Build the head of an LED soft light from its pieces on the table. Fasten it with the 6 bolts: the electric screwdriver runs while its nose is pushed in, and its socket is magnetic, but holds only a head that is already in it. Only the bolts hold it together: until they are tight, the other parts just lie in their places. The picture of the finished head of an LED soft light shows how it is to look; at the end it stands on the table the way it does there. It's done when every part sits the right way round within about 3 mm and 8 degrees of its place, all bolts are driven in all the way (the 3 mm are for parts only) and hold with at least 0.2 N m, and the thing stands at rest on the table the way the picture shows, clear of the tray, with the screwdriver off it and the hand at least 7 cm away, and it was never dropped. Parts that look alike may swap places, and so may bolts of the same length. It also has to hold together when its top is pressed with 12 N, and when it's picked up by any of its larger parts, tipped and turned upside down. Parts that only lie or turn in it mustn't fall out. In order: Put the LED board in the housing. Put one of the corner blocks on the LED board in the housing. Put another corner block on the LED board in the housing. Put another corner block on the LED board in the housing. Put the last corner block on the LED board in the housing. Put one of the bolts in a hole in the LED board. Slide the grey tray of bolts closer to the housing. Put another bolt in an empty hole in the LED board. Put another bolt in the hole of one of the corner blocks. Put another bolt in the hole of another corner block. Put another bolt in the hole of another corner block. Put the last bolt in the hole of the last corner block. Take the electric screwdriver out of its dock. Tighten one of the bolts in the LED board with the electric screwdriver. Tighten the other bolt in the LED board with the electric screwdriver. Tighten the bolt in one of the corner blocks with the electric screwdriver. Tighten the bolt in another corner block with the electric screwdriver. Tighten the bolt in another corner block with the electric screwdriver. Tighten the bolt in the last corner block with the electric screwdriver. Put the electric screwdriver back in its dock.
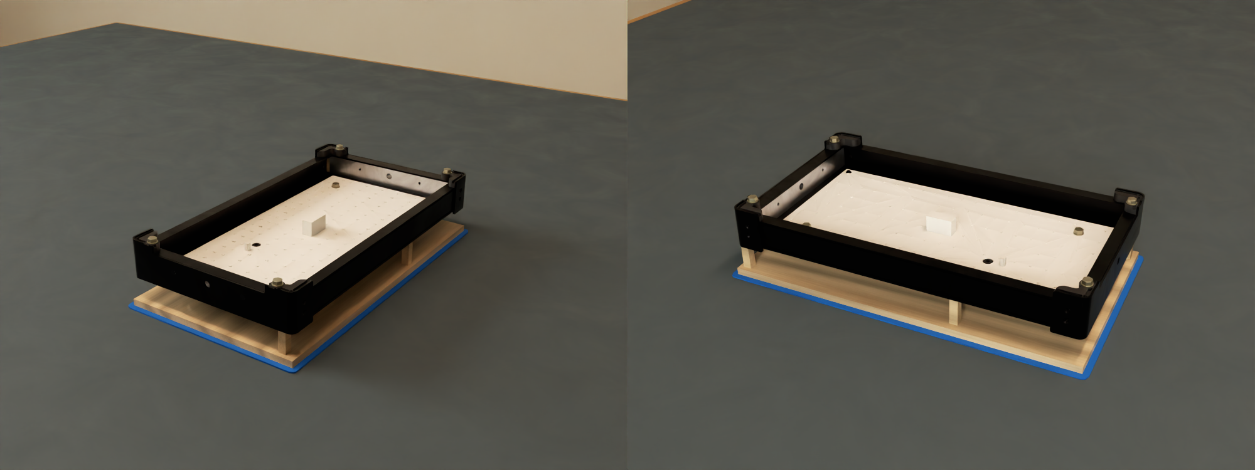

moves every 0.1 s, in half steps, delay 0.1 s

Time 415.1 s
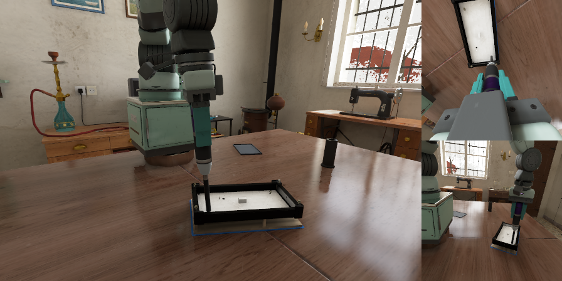C515 R498528354510600500518499402032e461408399

hold
R500500500
hold
hold
hold
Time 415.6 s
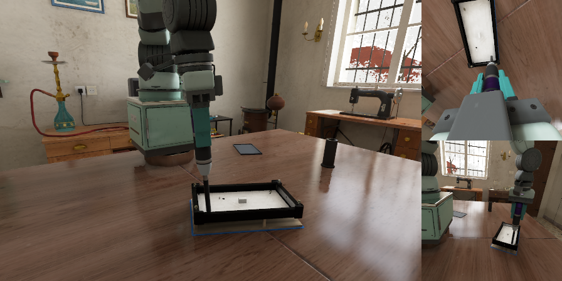C515 R498528354510599501518499402032e461408399

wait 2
R506500501499500504500
R514500500499500510500
R518500501498500514500
R518500501498500514500
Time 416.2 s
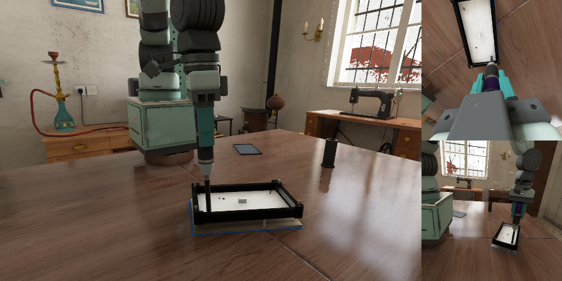C515 R499528355506600500518499402032e464408399

R514500500499500510500
hold
hold
hold
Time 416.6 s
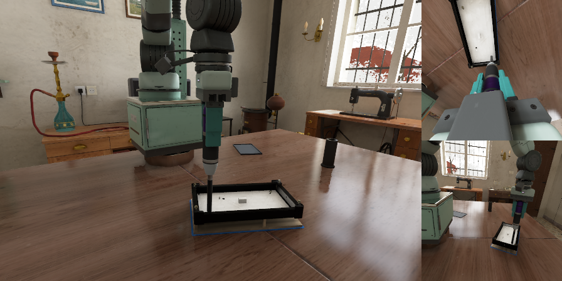C515 R502528355500600500518500402032e470409399

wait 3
R500504500
R500506500
hold
hold
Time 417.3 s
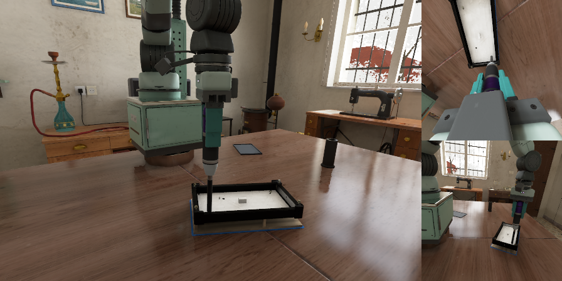C515 R502528355500600500518500402032e470409399

R500506500
hold
R500506500
hold
R500506500
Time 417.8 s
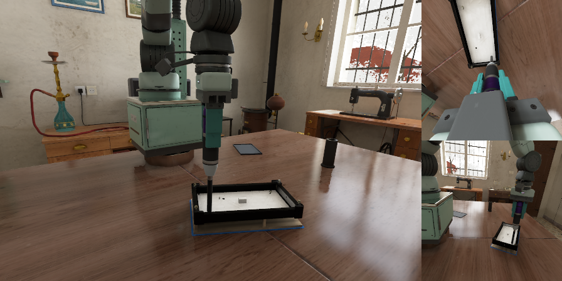C515 R502528355500600500518500402032e470409399

hold
R500506500
hold
R498508500
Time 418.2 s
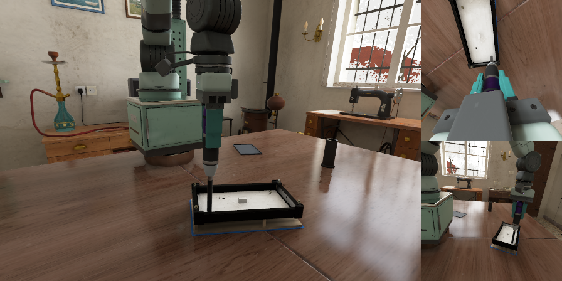C515 R502528355500600500518500402032e470409399

hold
R500506500
hold
R500506500
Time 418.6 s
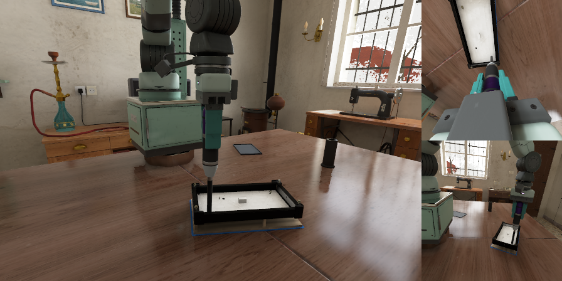C515 R502529355500600500518500402032e470409399

hold
hold
hold
R500508500
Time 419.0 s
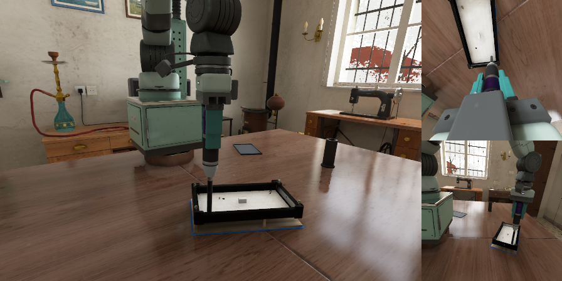C515 R502529355500600500518500402032e470409399

hold
hold
hold
hold
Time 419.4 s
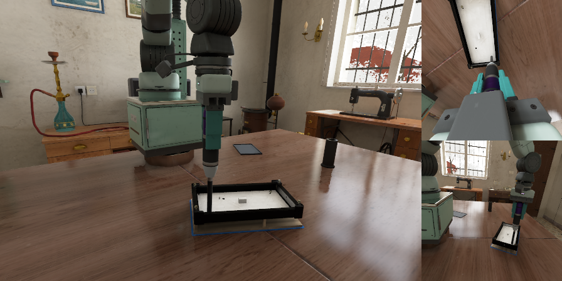C515 R502529355500600500518500402032e470410399

hold
hold
R498508500
hold
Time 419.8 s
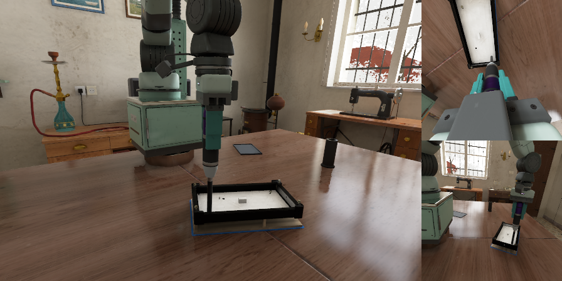C515 R502529355500600500518500402032e470410399

hold
R500506500
hold
hold
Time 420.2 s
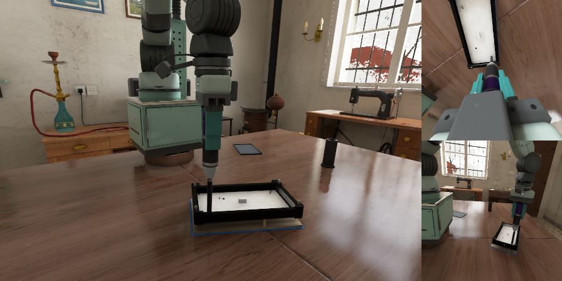C515 R502529355500600500518500402032e470410398

hold
R500508500
hold
hold
